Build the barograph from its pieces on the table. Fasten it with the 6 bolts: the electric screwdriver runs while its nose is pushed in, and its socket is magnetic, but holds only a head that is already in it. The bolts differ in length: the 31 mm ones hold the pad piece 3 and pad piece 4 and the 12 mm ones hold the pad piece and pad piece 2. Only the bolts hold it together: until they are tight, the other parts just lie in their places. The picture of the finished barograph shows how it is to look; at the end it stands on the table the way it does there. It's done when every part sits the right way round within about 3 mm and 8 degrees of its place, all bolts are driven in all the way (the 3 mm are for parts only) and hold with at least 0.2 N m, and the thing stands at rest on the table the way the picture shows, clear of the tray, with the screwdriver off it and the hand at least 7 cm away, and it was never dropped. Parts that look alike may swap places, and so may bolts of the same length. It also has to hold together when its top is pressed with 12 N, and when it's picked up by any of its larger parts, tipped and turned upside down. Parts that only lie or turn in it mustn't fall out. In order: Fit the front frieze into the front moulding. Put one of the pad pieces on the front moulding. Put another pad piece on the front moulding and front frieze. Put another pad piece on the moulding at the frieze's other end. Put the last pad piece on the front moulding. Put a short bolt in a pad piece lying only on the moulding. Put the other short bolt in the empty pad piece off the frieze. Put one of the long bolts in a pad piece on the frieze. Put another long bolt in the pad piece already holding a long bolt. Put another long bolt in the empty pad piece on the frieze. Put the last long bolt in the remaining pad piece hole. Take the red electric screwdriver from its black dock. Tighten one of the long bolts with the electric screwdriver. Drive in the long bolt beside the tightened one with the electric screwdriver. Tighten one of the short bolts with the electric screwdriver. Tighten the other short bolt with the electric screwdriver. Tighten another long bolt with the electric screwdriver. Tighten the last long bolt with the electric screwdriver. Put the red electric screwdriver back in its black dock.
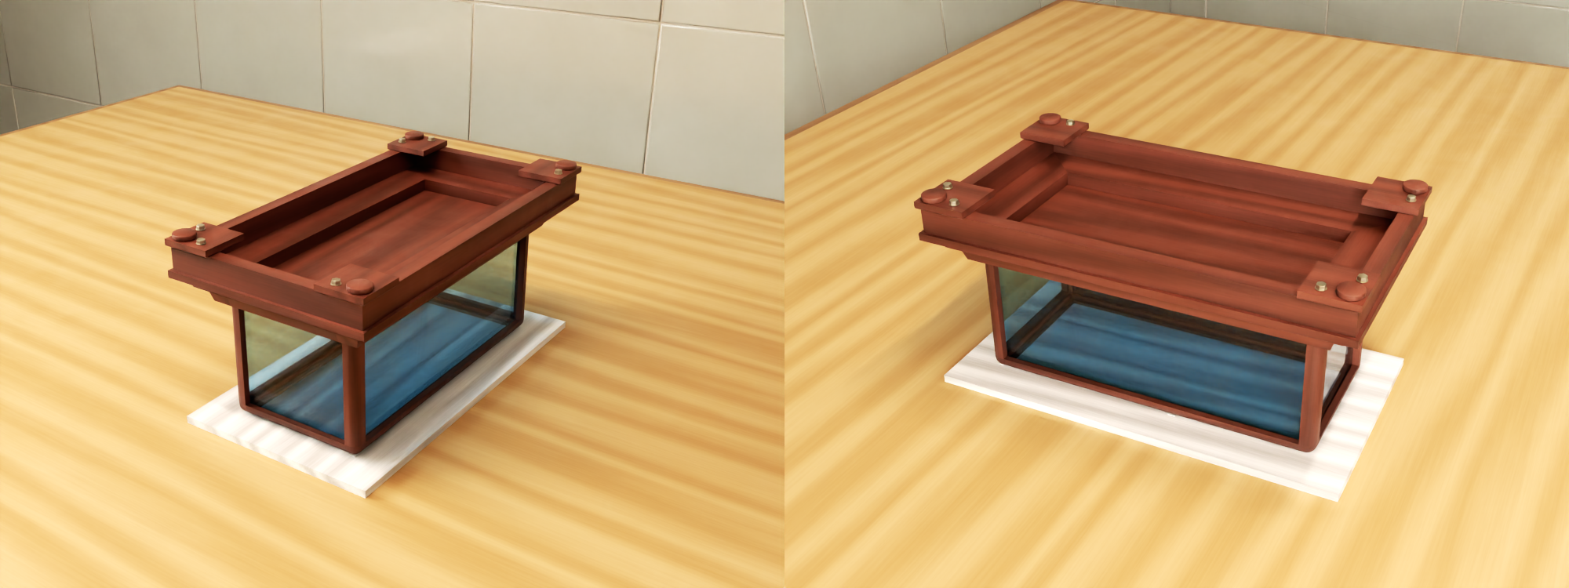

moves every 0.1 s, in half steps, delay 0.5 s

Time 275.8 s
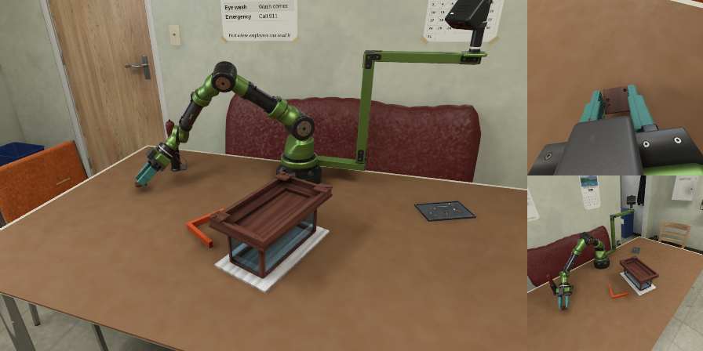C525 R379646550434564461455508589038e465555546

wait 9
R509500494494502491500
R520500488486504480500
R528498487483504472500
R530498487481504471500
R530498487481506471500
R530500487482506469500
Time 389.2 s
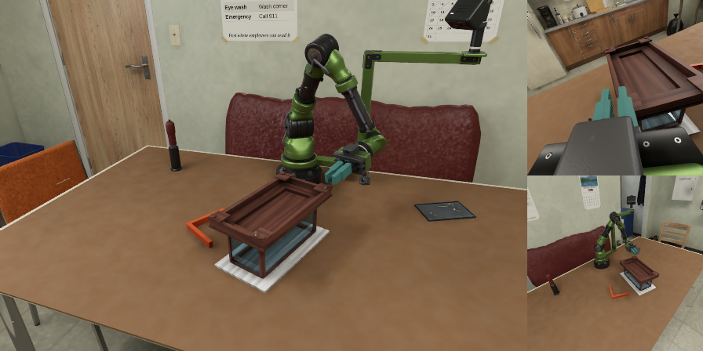C525 R540611474433521429429509570015e537535525

R544508498502508465500
R547508500502510465500
R549510502504510465500
R549510502506512466500
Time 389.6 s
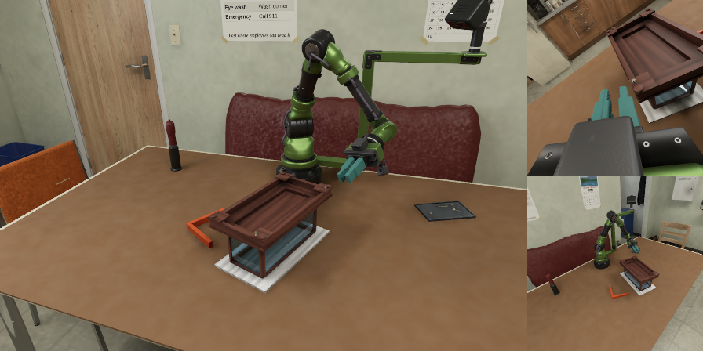C525 R551612473439541432438529573010e535532529

R549512502506514466500e497506484
R549514502509516468500
R549518502509516470500
R554520507509518470500
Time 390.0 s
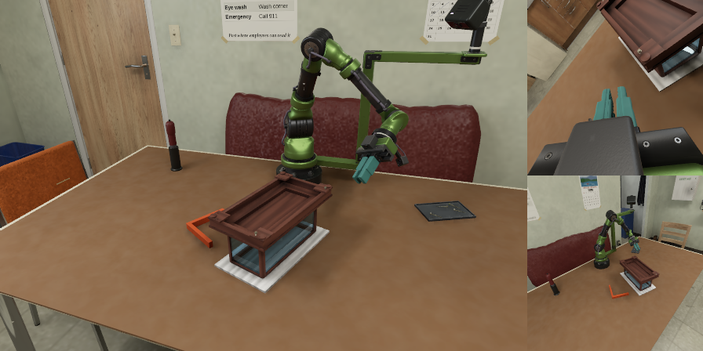C525 R560613473447556437451540577010e534532530

R555518513511520472500
R555520515514522473500
R557522515514522475500
R556524519514524477500
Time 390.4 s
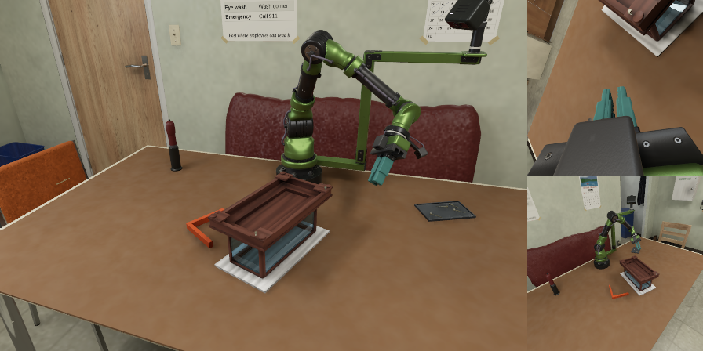C525 R571617474455572447471544585010e535534526

R555526523515524479500
R555530523517526481500
R557530523517528483500
R555530525518528485500
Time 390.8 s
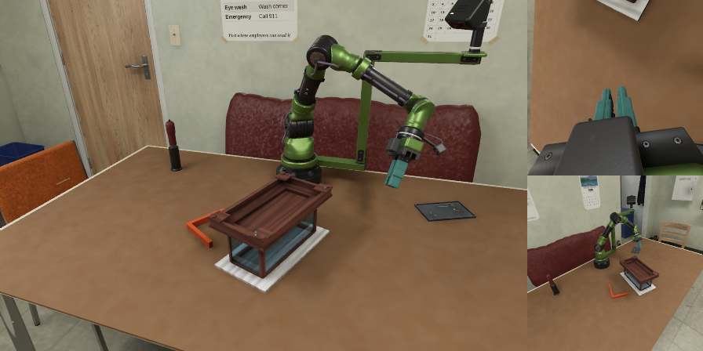C525 R584621477463585462495539592010e539538520

R554532529518528489500e523546459
R554534533519528493500e518568438
R554532531519528495500e515584434
R552532532520528497500e518590442
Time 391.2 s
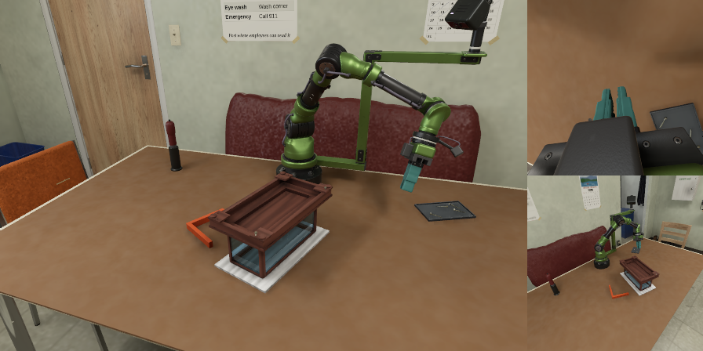C525 R596627482470593480519526595010e545544515

R548534532518526499500e522590454
R542538529516522501500e527582467
R533542525513518502500e525568479
R519544515506512501500
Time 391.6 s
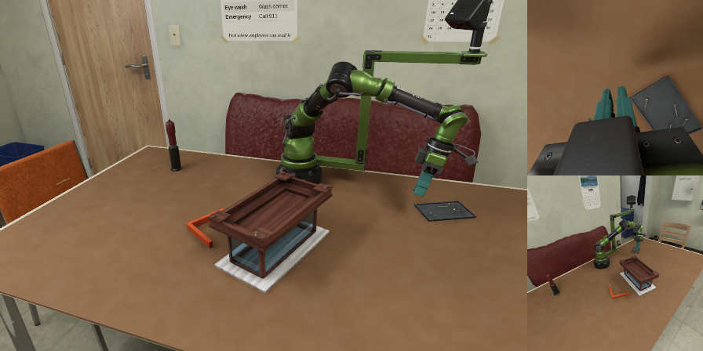C525 R608634489473596500540511591010e550557503

R507540503502504500500
R502524500
hold
hold
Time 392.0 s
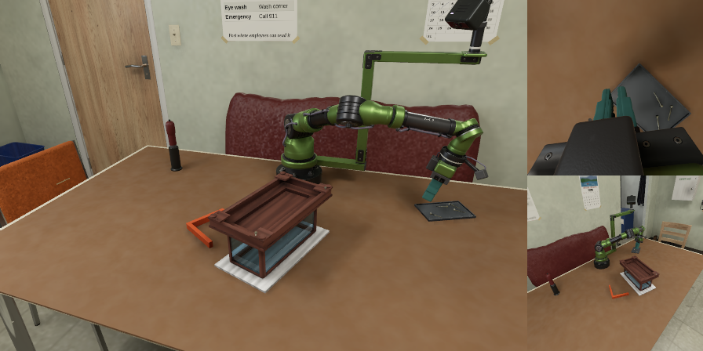C525 R617642496474595517556501583010e556575496

hold
hold
hold
hold
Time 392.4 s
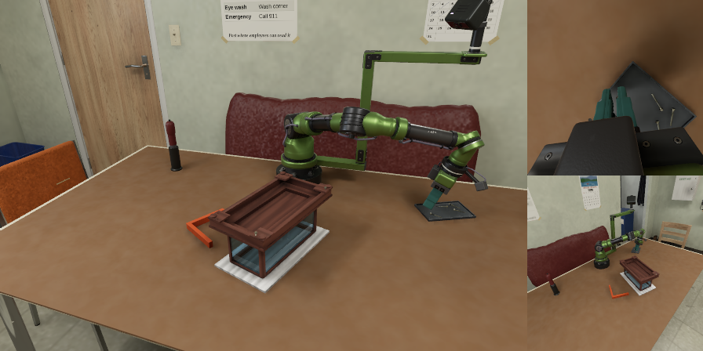C525 R618648497474595518557500582010e557579495

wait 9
R500504500
R502512500
R502520500
R502522500502502498500e497520492
R502518500
hold
R500502498
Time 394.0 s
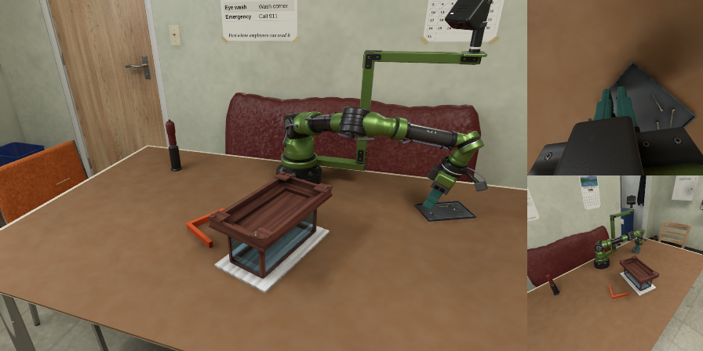C525 R618650496474595518557500582010e557579495

hold
hold
hold
R500504502
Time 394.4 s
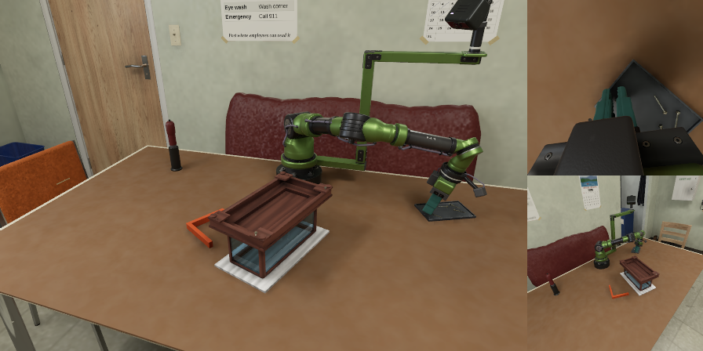C525 R619653496475595519558499582010e557583494

R500512502
R500514502
R500508500
hold
hold
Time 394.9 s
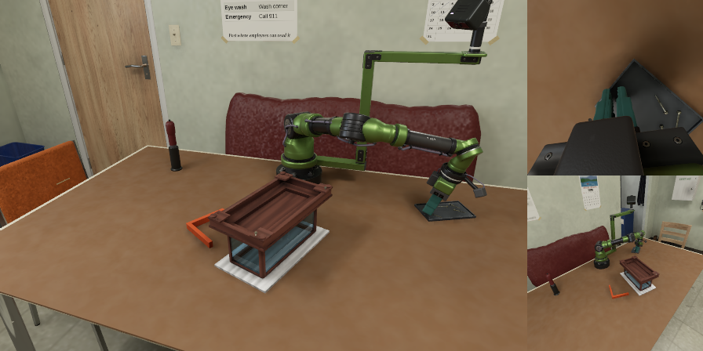C525 R619653496476595519558499582010e557583494

hold
R500506500500500500490
hold
hold
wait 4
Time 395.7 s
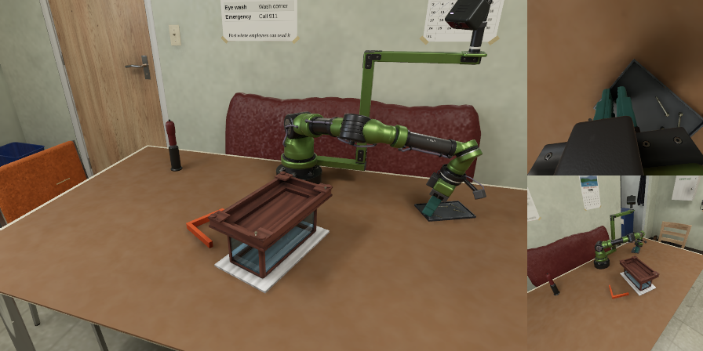C525 R619654496475595519558499582009e557583494

R500500502
R502492502
R500478502
R498468502
R498474500
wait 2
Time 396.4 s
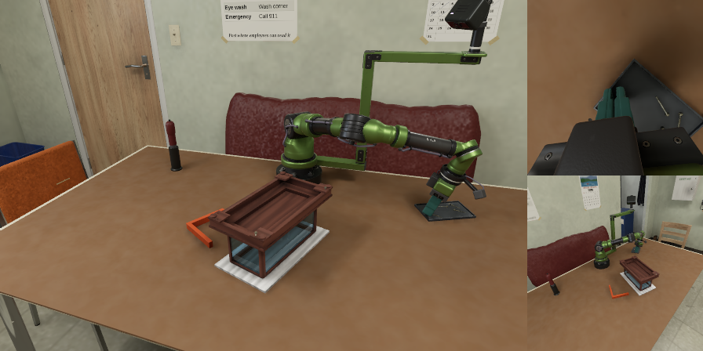C525 R619653496475595519558499582006e557583494

hold
hold
hold
hold
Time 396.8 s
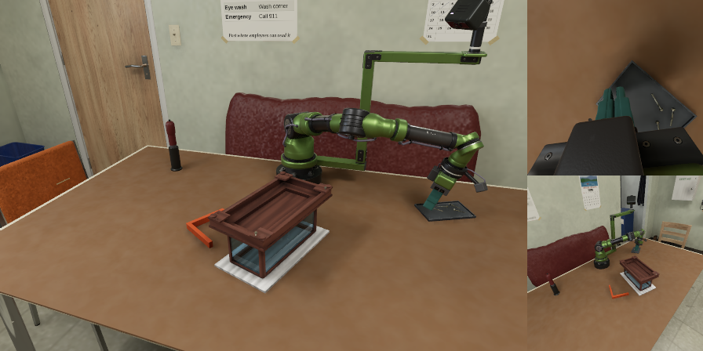C525 R618649497475595519558499582006e557579495

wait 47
R492494487496500503500
R476486468489498506500
R458476444479498510500
R443468427472496515500
R435466418469496520500e478468504
R435468416469496520500
R433468416469496520500
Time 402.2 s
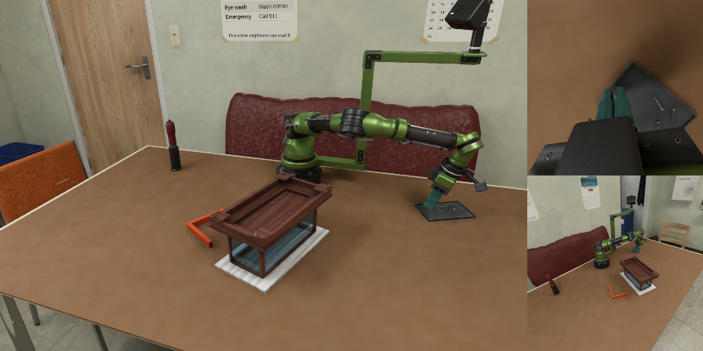C525 R617648495474595517558501582006e556578495

R427462417469494522500e474474504
R425458419470494524500
R428454421470494524500
R428448423470494524500e472480503
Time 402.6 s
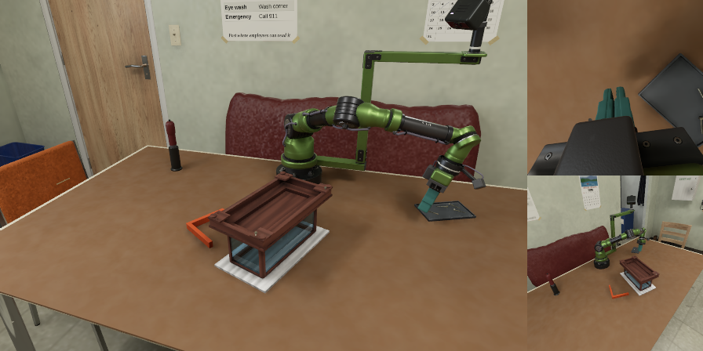C525 R603641476462592493553528580006e551570496

R428444423472494523500
R429444429472494523500
R426446436472494525500e468482503
R425442442474494525500
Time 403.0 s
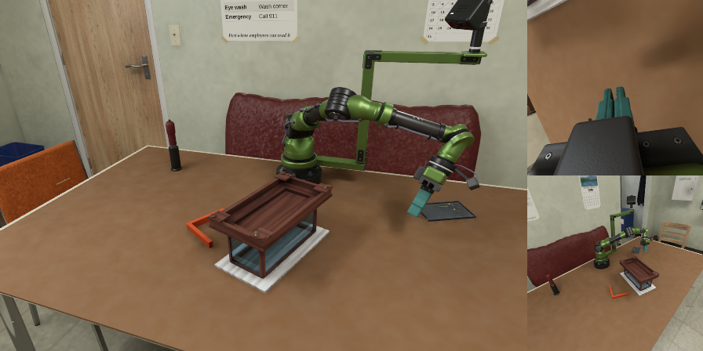C525 R589633460450582473544551574006e545564497

R426436446474494527500
R426434450474494527500e465484506
R429436455476494526500
R432434459476492528500
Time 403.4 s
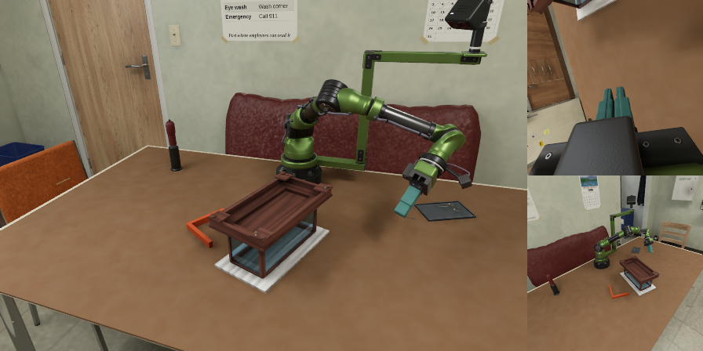C525 R573621443439564454530573561006e539561498

R434432459476492528500e463488508
R436432460476492528500
R441434465479492530500
R446434471479492530500e465490510
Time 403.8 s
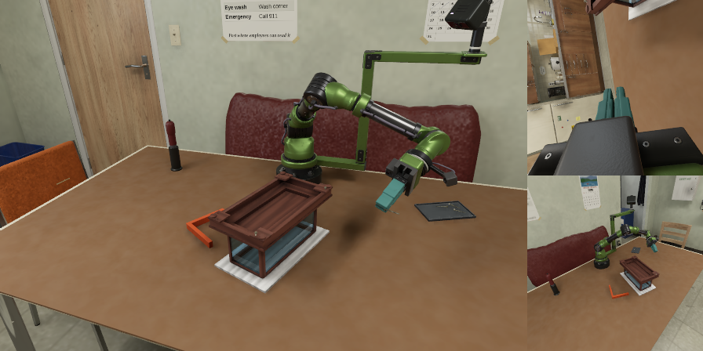C525 R557607431431541440512588546006e530557499

R447432477479492530500
R450432480481492532500
R453436484483492531500
R456440489483490531500e465486520
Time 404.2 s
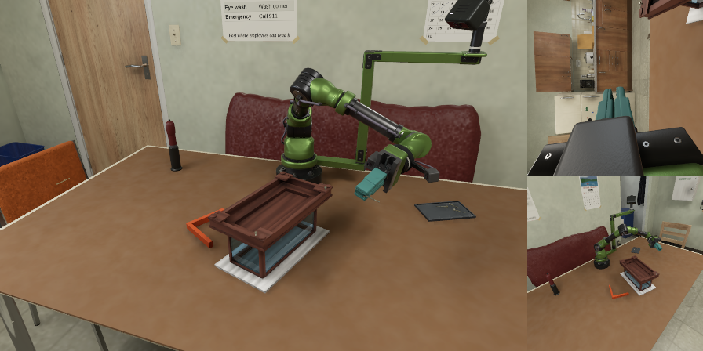C525 R542592422429514431489595530006e522554501

R458444493483490533500
R461448497485490533500
R462452502487488533500
R463454508487488533500
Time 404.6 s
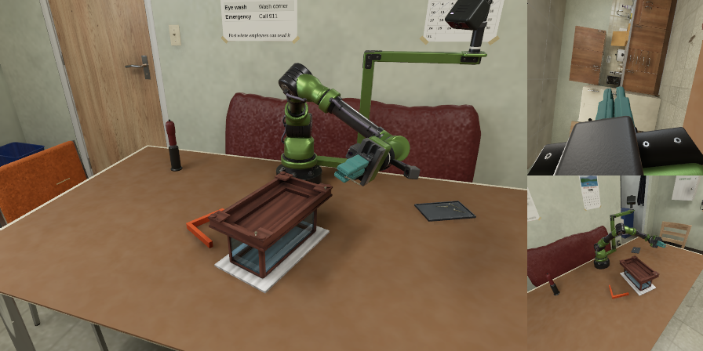C525 R531577417433487427466593514006e515550505

R467458510490488534500
R469462511490488534500
R472466515492488534500
R475474519494488534500
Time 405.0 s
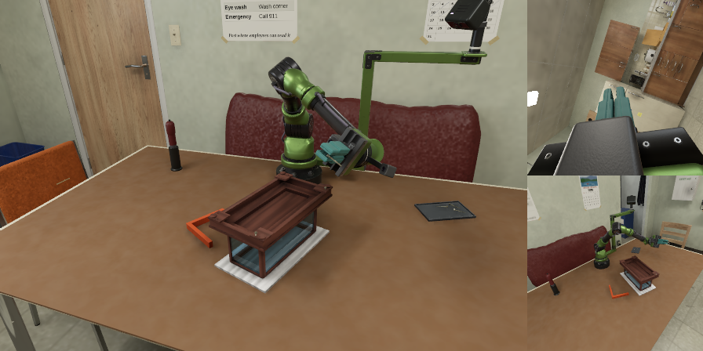C525 R522565415446463425443582500006e509546510

R477482522494486534500
R480490528496486533500
R481498534498486533500
R480504540500484533500
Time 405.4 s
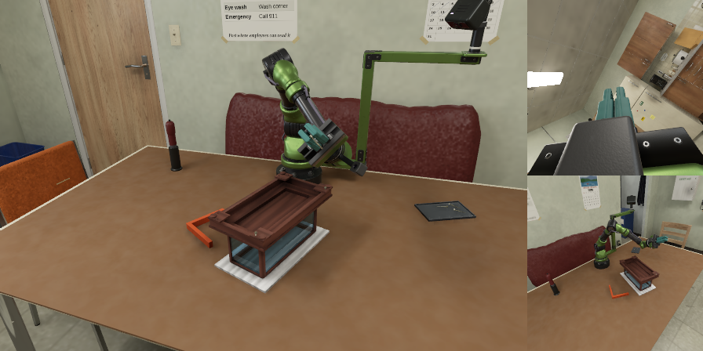C525 R514555418468443424423562486006e505541517

R481510546502482534500
R481520552504482534500
R481530556503482532500
R482538562505482532500
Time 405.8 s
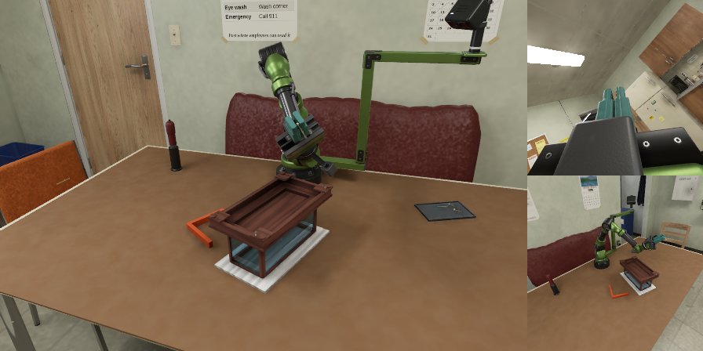C525 R510553423489436424413543477006e503538524

R484546570509480529500
R487552577511478527500
R488556583512478524500
R489556591512480522500
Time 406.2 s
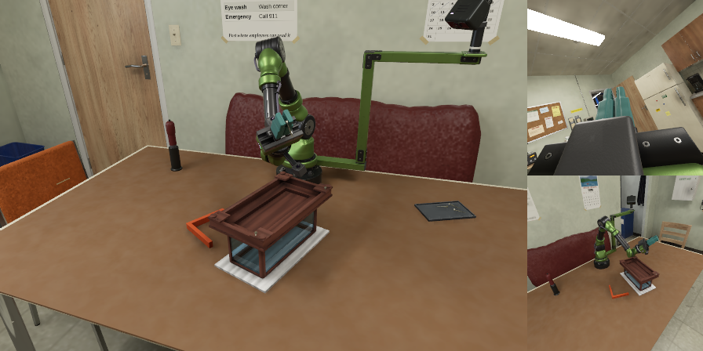C525 R505556434515437423409521465006e500535531

R490556595514480520500
R494558594515482516500
R499560591514482512500
R505562590512482508500
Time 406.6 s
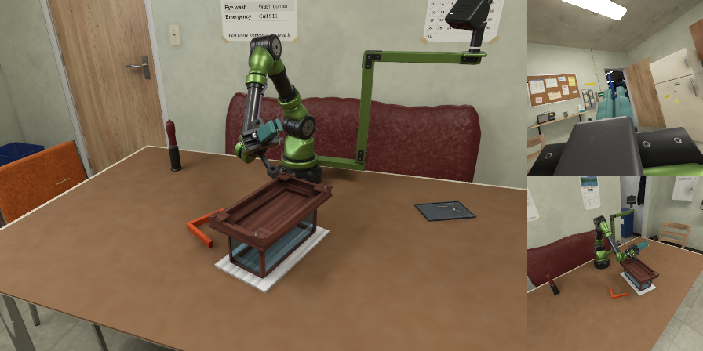C525 R501568452542451424413503450006e497534538

R512562591511482506500
R515562585511484506500
R515564575511486504500
R514562556508488501500
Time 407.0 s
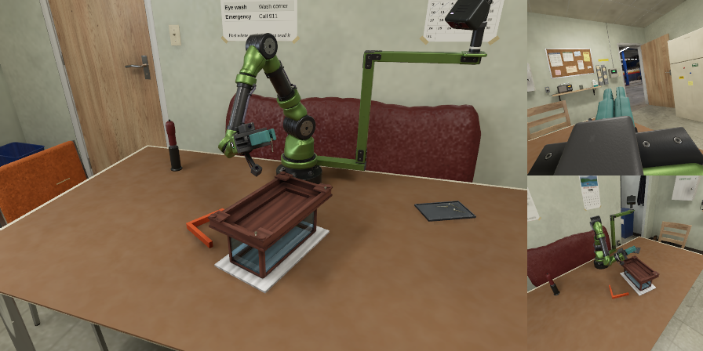C525 R499581473557465426421499439006e493533543

R512554532504492501500
R510544512502496502500
R508534501e483524470
R504522497
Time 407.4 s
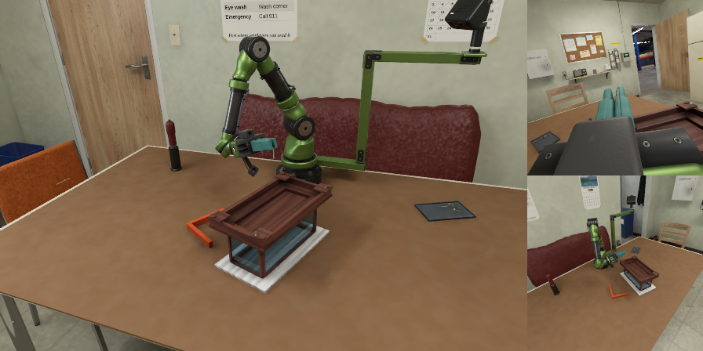C525 R502595492566474430428502431006e486537544

hold
hold
hold
hold
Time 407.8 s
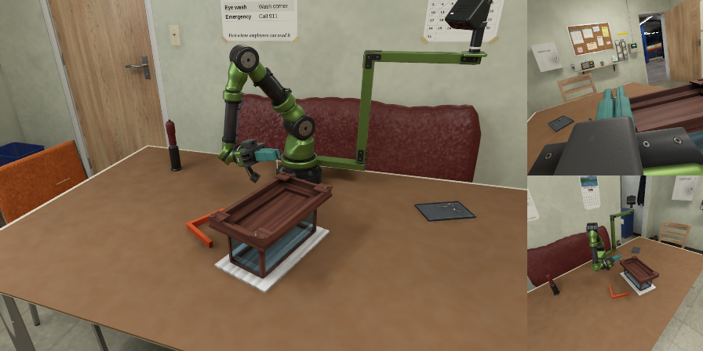C525 R504604497569475432430504428006e480543539

hold
hold
hold
hold
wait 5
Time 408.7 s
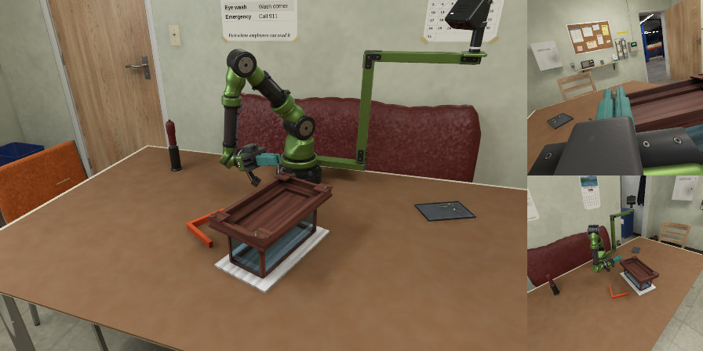C525 R504606496569476432430504428006e479544538

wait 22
R502502500
R504506497
R504510497500500502500
R502508500
hold
hold
hold
hold
hold
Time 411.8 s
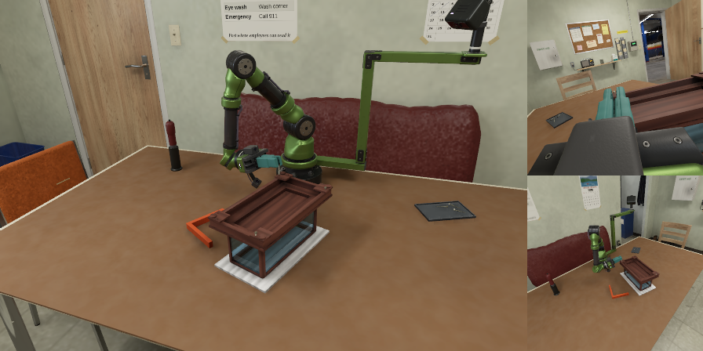C525 R505608496569476432430503428006e479545536

R500504500
R500506500
R500504500
R500502500
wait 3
